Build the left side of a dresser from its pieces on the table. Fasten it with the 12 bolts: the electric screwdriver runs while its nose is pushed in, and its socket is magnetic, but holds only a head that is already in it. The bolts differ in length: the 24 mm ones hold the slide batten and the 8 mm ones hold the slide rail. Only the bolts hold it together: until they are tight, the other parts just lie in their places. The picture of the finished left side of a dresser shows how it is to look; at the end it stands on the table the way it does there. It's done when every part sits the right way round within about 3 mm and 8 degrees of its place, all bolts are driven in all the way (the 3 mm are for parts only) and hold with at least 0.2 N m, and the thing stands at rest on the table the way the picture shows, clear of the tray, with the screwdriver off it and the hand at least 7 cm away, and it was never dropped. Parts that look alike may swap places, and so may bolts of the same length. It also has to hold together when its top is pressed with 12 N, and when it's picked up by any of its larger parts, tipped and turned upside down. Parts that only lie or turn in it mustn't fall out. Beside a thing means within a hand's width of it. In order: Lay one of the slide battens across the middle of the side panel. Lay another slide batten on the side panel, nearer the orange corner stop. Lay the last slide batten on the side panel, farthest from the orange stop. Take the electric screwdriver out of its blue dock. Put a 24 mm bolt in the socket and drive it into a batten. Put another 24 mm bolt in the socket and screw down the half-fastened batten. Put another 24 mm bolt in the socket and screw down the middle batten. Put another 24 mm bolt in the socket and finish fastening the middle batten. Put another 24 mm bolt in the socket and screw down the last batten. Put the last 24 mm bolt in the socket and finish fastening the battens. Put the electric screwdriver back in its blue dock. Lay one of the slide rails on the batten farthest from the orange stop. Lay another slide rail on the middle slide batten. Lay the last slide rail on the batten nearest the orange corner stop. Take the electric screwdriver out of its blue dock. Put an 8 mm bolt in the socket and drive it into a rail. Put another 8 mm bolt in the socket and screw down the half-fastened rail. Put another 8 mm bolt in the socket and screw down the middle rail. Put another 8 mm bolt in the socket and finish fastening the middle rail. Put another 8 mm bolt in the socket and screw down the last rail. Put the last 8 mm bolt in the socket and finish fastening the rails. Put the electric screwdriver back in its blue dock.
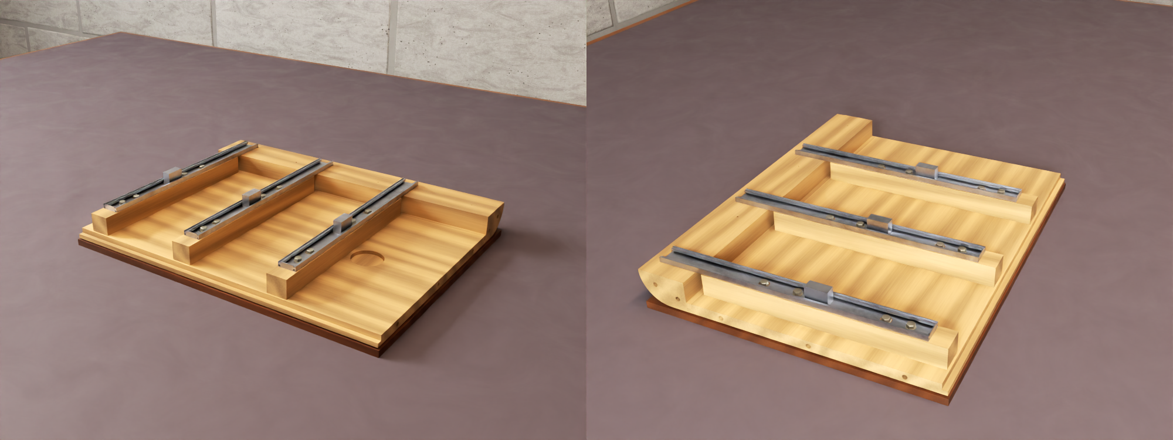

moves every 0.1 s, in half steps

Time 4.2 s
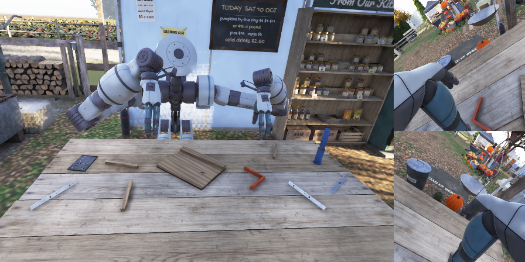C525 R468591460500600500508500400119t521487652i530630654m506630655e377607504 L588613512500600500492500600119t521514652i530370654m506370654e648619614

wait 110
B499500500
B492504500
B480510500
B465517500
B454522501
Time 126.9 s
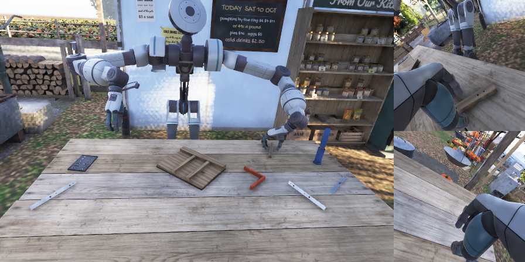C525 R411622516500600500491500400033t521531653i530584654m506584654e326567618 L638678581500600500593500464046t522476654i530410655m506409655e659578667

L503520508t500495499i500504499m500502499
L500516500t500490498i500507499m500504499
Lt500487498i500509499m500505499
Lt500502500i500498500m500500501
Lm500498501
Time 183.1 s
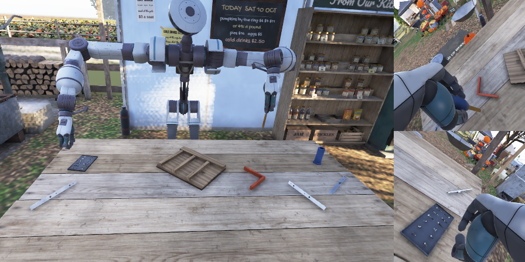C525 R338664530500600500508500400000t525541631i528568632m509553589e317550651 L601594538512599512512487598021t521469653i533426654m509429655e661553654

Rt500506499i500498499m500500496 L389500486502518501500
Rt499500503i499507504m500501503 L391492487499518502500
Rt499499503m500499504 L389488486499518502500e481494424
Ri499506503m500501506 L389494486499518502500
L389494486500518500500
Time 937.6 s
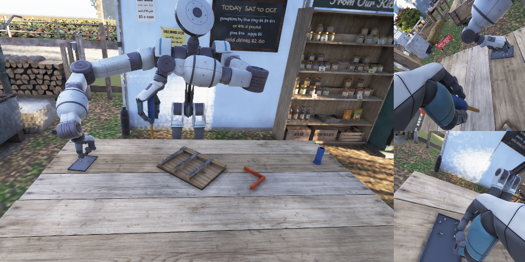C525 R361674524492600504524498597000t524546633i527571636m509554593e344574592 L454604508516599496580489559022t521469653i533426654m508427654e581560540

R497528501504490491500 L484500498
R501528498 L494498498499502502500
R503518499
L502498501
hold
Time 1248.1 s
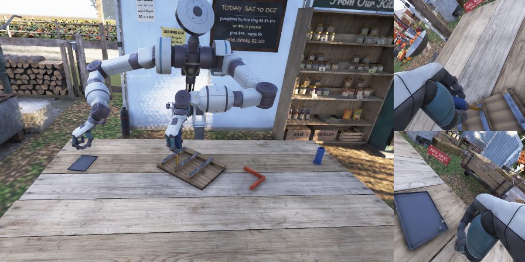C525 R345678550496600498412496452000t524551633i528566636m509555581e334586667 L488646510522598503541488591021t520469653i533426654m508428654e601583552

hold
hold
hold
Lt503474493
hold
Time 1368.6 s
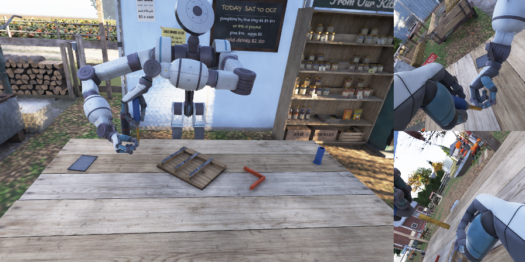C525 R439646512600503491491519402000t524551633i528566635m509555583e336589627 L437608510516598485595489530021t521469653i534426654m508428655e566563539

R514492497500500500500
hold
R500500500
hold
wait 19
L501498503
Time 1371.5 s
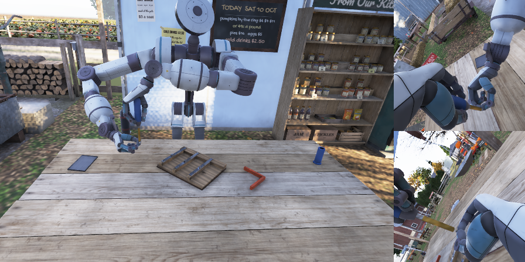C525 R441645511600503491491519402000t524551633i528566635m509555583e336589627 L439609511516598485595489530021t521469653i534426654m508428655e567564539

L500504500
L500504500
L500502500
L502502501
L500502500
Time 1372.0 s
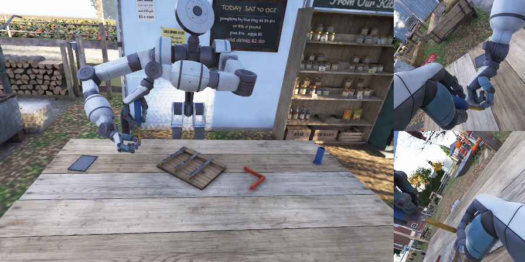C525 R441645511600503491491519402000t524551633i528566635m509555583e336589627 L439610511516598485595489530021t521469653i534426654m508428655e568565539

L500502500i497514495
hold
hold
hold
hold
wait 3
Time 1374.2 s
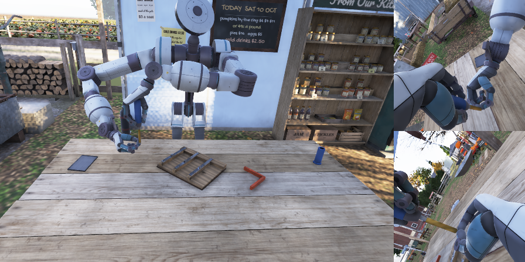C525 R441645511600503491491519402000t524551633i528566635m509555583e336589627 L439611511516598485595489530021t521469653i533426654m508428654e567565539

hold
L499504502
L499506504
L497508503i498514495
L497508503
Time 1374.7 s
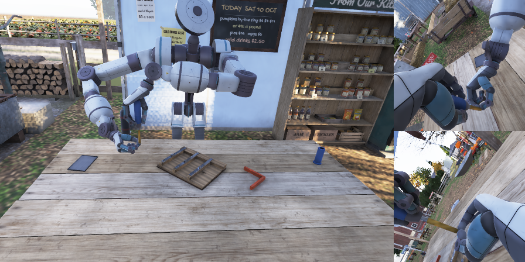C525 R441645511600503491491519402000t523551633i528567635m509555583e336589627 L438612511516597485595489530021t521469653i533426654m508428654e567565539

L497508503
L499508502
L499508502
hold
Ri501496498
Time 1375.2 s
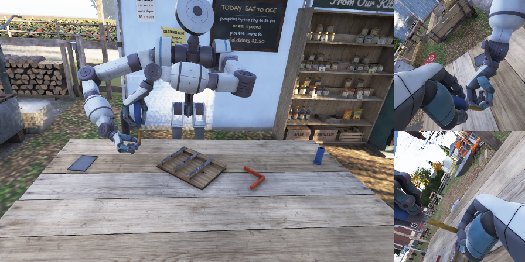C525 R441645511600503491491519402000t523551633i528567635m509555583e336589627 L438613511517597485595489530021t521469653i533426654m508428654e567566539

hold
hold
Lm500509496
hold
R502498501i500497499
Lt503473492
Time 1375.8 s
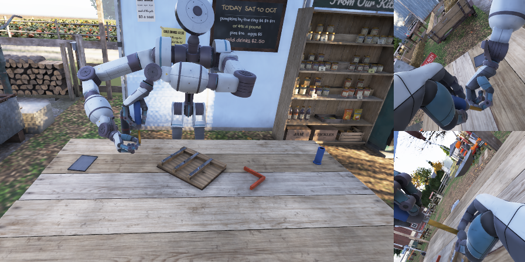C525 R441645511600503491491519402000t522550634i528567635m509555583e336589627 L438613511517597485595488530021t521469653i533426654m509428654e567566539

hold
L500502500
Rt503504498 L500498500
L503494499
L504490500
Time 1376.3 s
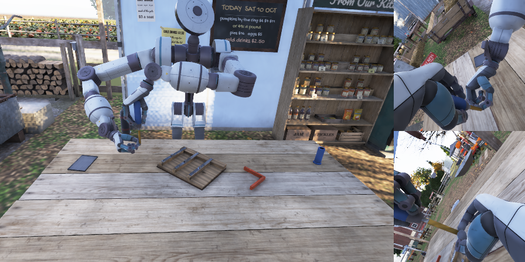C525 R441645511600502491491519402000t522551634i528567635m509555583e336589627 L438612511517597485595488530021t521469653i534426654m509428654e567566539

L504488500
L502486501
L500482500
L498478499
Ri500498499 L500476500
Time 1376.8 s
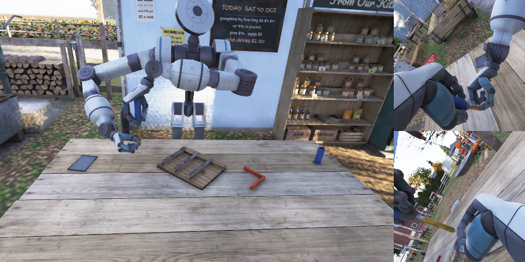C525 R441645511600503491491519402000t524551633i528565635m509555583e336589627 L439608511516598485595489530021t521469653i534426654m509428654e567564539

Rt501504498i501497499m500500499 L500476500
Rm500500498 L500478500
Rm500500497 L500486500
hold
Rt500504498i500497499
hold
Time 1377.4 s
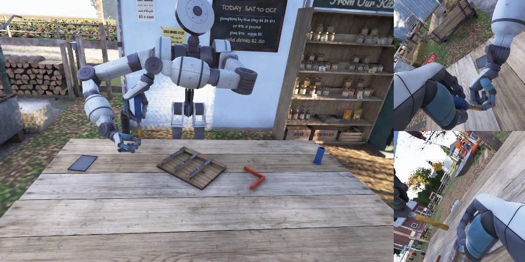C525 R441645511600503491491519402000t524551634i528565635m509555580e336589627 L439605511516598485595489530021t521469653i534426654m509428654e567562539

Rm500500501
Ri500498499m500500502
Rm500500503
hold
Rm500500502
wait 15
R493500501 L504498500500498500500
R477498504 L514496497500496500500e513492499
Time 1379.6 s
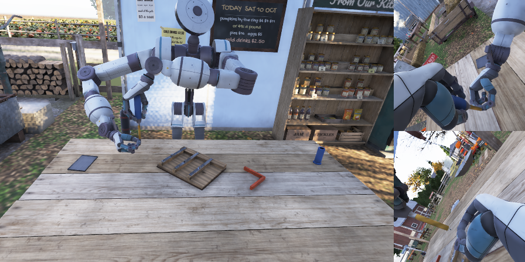C525 R440645511600503491491519402000t524551634i528565635m509555583e336589627 L439605511516598485595489530021t521469653i534426654m509428654e567562539

R464494505500500504500 L530500495500490500500
R461490502497502512500 L546512492500484500500
R470482499496504522500 L563526488500478500500
R482480497496506531500 L581536481500472500500
R489476496496506537500 L591540478502468501500e572518518
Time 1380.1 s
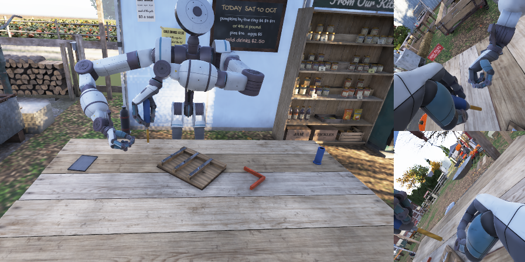C525 R432643511598516488486515402000t524551634i528565635m509555583e332578629 L452610508518598488589489545021t521469653i534426654m509428654e579565541

R494474493493506538500 L591538476502468501500
R494474493493506538500 L590538480500468500500
R494476493495506539500 L589540482501468498500
R495474491498504538500 L590538480501468498500e564516523
R495474491500502539500 L592538479500468500500
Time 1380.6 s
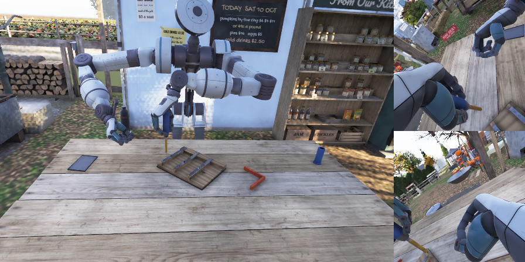C525 R430638509588545482478505403000t524551634i528565635m509555583e330570632 L473620504520598494574489566021t521469653i534426654m509428654e597570547

R493472491499502540500 L595538478498468499500
R494472493499500540500 L594536479501468498500e559514530
R495476496502500539500 L590536480501468498500
R494476493503498540500 L583536481501470498500
R496478494504498538500 L569538482500474500500e539516526
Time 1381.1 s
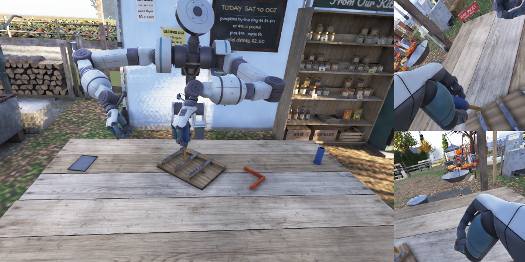C525 R427632507564574482477497403000t524551634i528565635m509555583e330564630 L500631499521598500550489586021t521469653i534426654m509428654e612575555

R499476493504496538500 L553538487500480500500
R499478493506494539500 L535536493498488499500
R499480493508494540500 L517534500
R497478490509494538500 L504526500
R497478490510494539500 L500520500501500498500
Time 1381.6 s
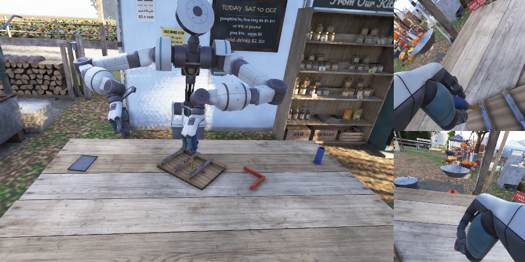C525 R426628506539591488482495402000t524551634i528565635m509555583e333575625 L508639497521598502541489590021t521469653i534426654m509428654e616580559

R497480490510492539500 L501514498
R497482490511492537500
R497484490508494533500
R499486493508496529500
R498490495506496522500
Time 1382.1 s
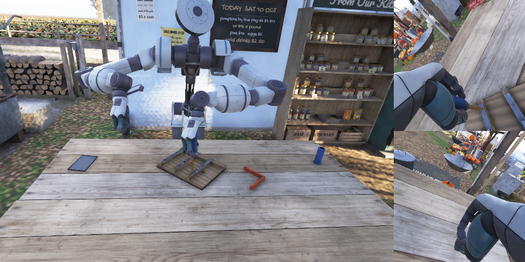C525 R424623504508600498490498401000t524551634i528565635m509555583e339587612 L508642497522598502541489590021t521469653i534426654m509428654e616581559

R498492495505498515500
R501494498503498510500
Lt501474493
hold
hold
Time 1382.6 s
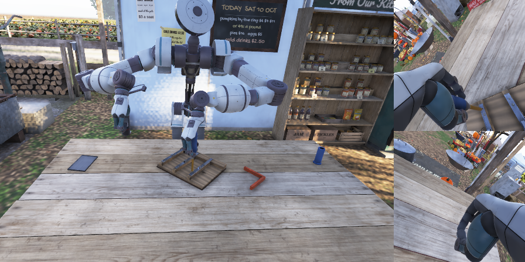C525 R423622503500600500492500400000t524551634i528565635m509555583e341589608 L508642497522598502541489590021t521469653i534426654m509428654e616581559

Lt502474492
hold
hold
R500500500
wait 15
L498500499
L497504497
L498506495
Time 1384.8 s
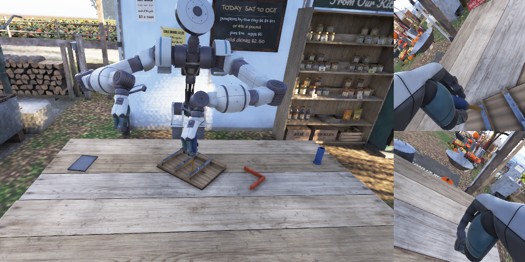C525 R423622503500600500492500400000t524551634i528565635m509555583e341589607 L508643496521598502541489590021t521469653i534426654m509428654e616581559

L499504497
R500500500 L498504499
L497504501e497496497
L499504502
L500502500
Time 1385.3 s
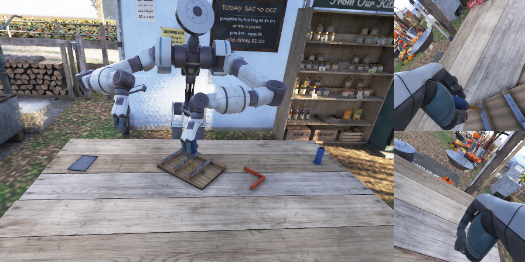C525 R423622503500600500492500400000t524551634i528565635m509555583e341589607 L507644496522598502541489590021t521469653i534426654m509428654e615581559

L498504499
L498504499
L498504499
hold
hold
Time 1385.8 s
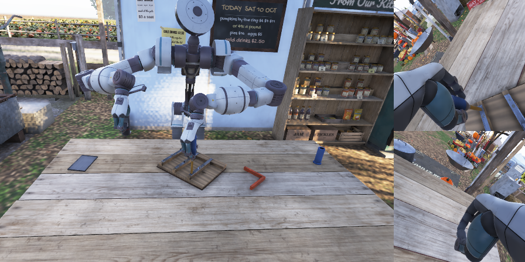C525 R423622504500600500492500400000t524551634i528565635m509555583e341589607 L507645496522598502541489590021t521469653i534426654m509428654e615581559

hold
hold
hold
hold
L500502500
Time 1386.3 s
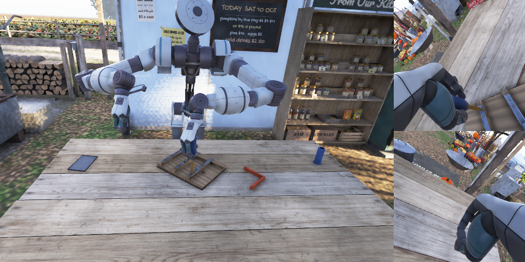C525 R423622503500600500492500400000t524551634i528565635m509555583e341589607 L507645496522598502541489590021t521469653i534426654m509428654e615581559

L500500500
hold
L503502499
L504502501
hold
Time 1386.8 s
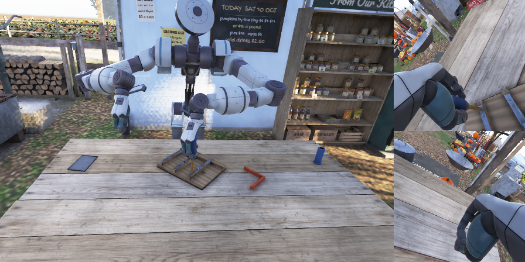C525 R423622503500600500492500400000t524551634i528565635m509555583e341589607 L508645496522598502541489590021t521469653i534426654m509428654e615581559

L500502504
L499502504
L497502503
L495496502
L496496500
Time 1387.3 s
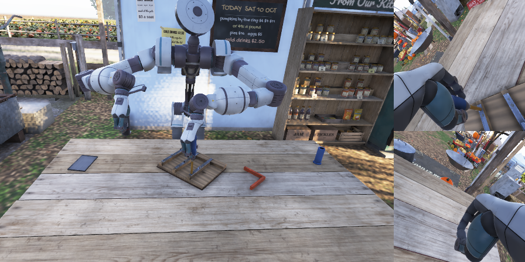C525 R423622503500600500492500400000t524551634i528565635m509555583e341589607 L507645496522598502541489590021t521469653i534426654m509428654e615582559

L496496500
L497496497
L498498495t503474493
L500498496
L501498496
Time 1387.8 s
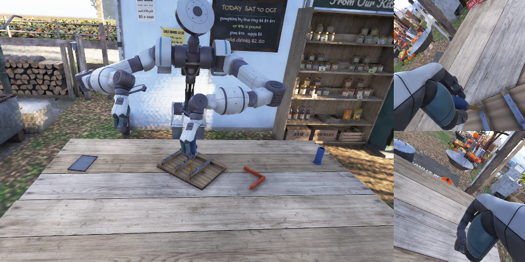C525 R423622503500600500492500400000t524551634i528565635m509555583e341589607 L507645496522598502541488590021t521469653i534426654m509428654e614582559

hold
L504498500
L504498501
L503498503
hold
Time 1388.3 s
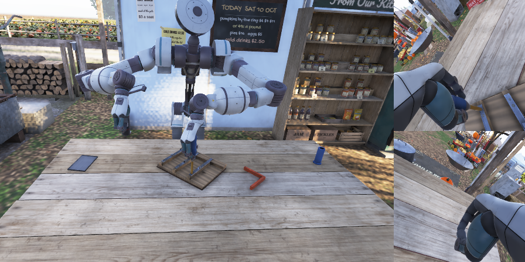C525 R423622503500600500492500400000t524551634i528565635m509555583e341589607 L508645496522598503541489590021t521469653i534426654m509428654e615582559

L499500504
L497500503
L497502501
L498500499
hold
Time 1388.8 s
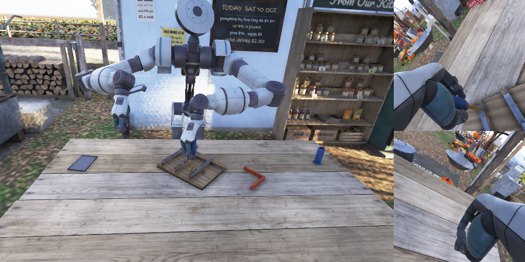C525 R423622503500600500492500400000t524551634i528565635m509555583e341589607 L507646496522598502541489590021t521469653i534426654m509428654e615582559

hold
hold
Lt502474492
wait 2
L500498500
L501500498
L502500501
L502500505
L499500504
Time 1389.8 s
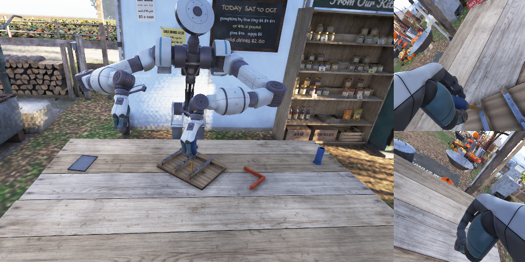C525 R423622503500600500492500400000t524551634i528565635m509555583e341589607 L507646496521598502541489590021t521469653i534426654m509428654e615582559

L494500498
L493500495
L501500496
L507500499
L504500501
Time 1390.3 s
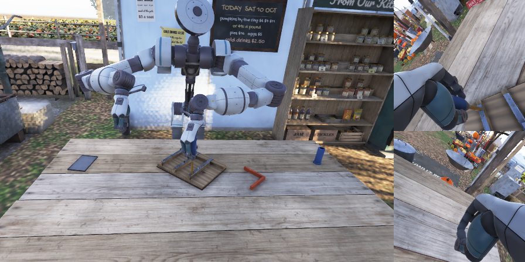C525 R423622503500600500492500400000t524551634i528565635m509555583e341589607 L507646496522598503541488590021t521469653i534426654m509428654e615583559

L496502505
hold
L499502497
L502504494e499494497
hold
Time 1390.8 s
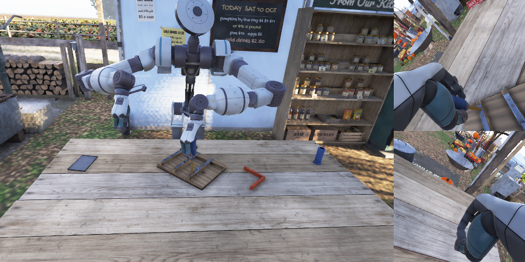C525 R423622504500600500492500400000t524551634i528565635m509555583e341589607 L507646496522598502541488590021t521469653i534426654m509428654e615582559

L502504501
hold
L500506500
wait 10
L502506501
hold
hold
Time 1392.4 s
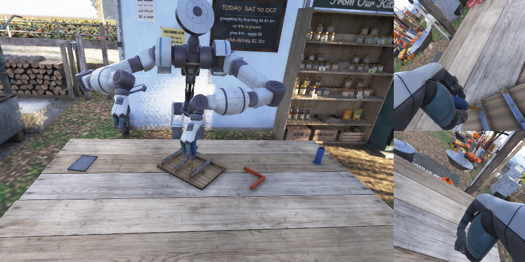C525 R423622504500600500492500400000t524551634i528565635m509555583e341589607 L507646496522598502541489590021t521469653i534426654m509428654e615582559

L501506498
hold
L500506500
hold
hold
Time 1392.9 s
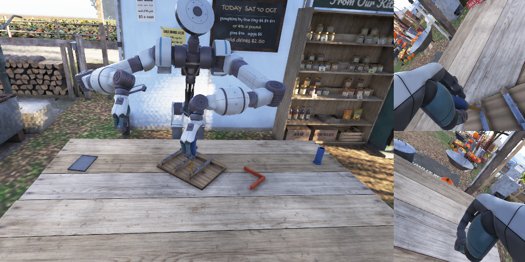C525 R423622504500600500492500400000t524551634i528565635m509555583e341589607 L507646496522598503541489590021t521469653i534426654m509428654e615582559

hold
hold
hold
L502508501
hold
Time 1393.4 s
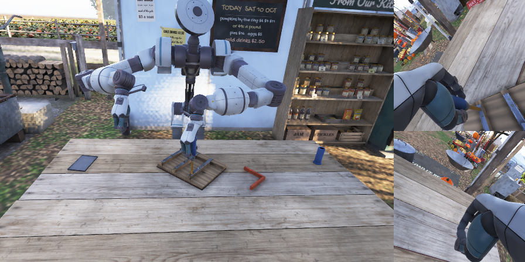C525 R423622504500600500492500400000t524551634i528565635m509555583e341589607 L507647496522598502541489590021t521469653i534426654m509428654e615582559

hold
L500506500
hold
L501508498
hold
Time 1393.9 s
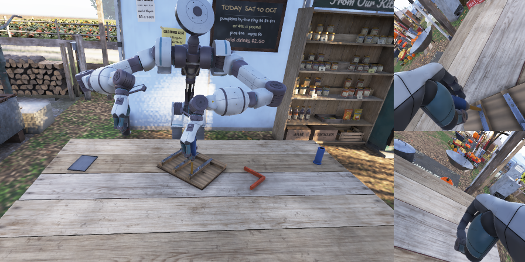C525 R423622504500600500492500400000t524551634i528565635m509555583e341589607 L507647496522598502541489590021t521469653i534426654m509428654e615582559

L500508500
hold
hold
L500508500
Lt503474492
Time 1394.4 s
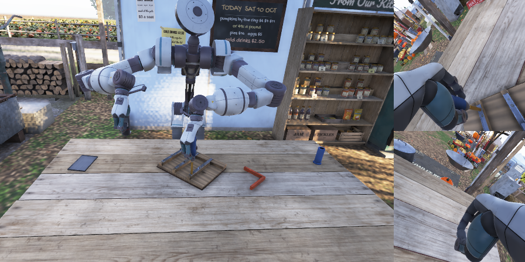C525 R423622504500600500492500400000t524551634i528565635m509555583e341589607 L507647496522598502541489590021t521469653i534426654m509428654e615582559

L500508500
hold
hold
hold
hold
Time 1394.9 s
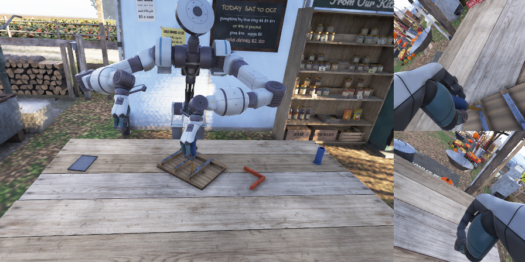C525 R423622504500600500492500400000t524551634i528565635m509555583e341589607 L507647496522598502541489590021t521469653i534426654m509429654e614583559

hold
L503508499
hold
hold
hold
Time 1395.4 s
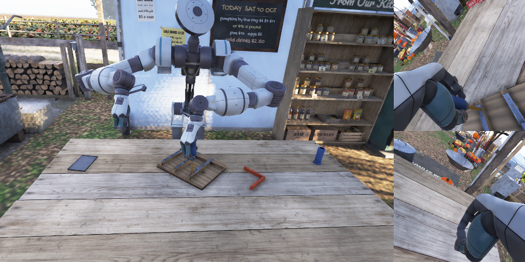C525 R423622504500600500492500400000t524551634i528565635m509555583e341589607 L507647496522598502541489590021t521469653i534426654m509429654e615583559

hold
hold
Lt495474493i498516494m499506497
hold
Li498514495
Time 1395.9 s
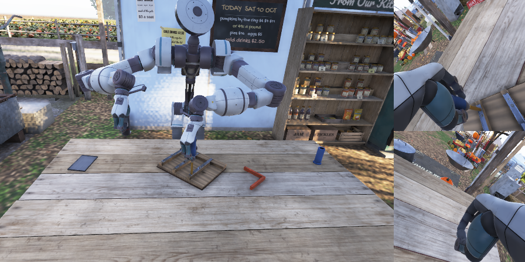C525 R423622504500600500492500400000t524551634i528565635m509555583e341589607 L507647496522598503541489591021t522469653i534426654m508429654e615583559

Lt501474493
hold
hold
hold
hold
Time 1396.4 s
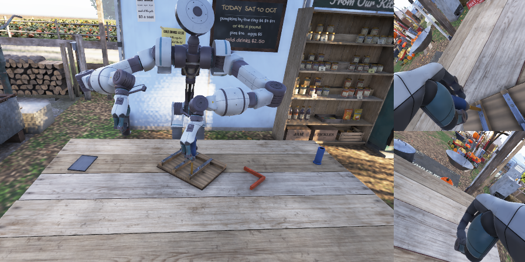C525 R423622504500600500492500400000t524551634i528565635m509555583e341589607 L507647496521598503541489590021t521469653i534426654m508429654e615583559

hold
L501506498498498499500
L501504498498494499500
L501500498500490500500
L501496498500488500500
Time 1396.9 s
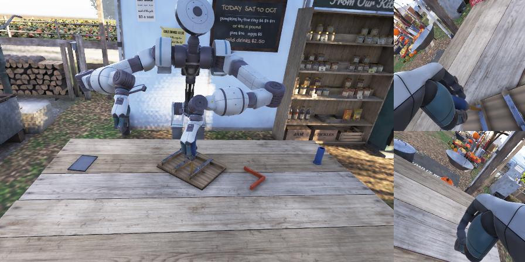C525 R423622504500600500492500400000t524551634i528565635m509555583e341589607 L507647496521598503538489592021t520469653i534427654m508429654e614583559

L503496499498488499500
L502496501498486499500
L502494501498490499500
L500494500498500499500
L500492500500510500500
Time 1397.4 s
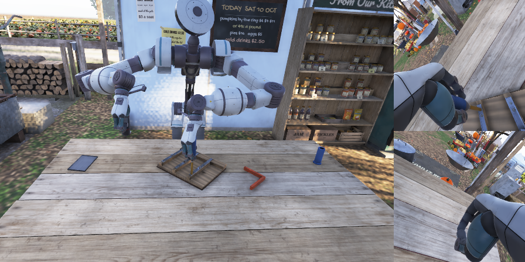C525 R423622503500600500492500400000t524551634i528565635m509555583e341589607 L507647496521598504531489594021t521469653i534426654m508428654e613584558

L500490500500516500500
L500490500500514500500
L499496502500502500500t503474493
L499496502500492500500e495494496
L498494499500490500500m500509496
